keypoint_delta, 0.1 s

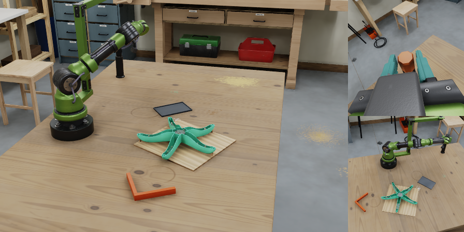R -286 602 2156, -60 43 68, 76 2 65, 41. Camera 809, 0 44 90, 100 1 0

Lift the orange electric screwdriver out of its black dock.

R500499502529502524468500472
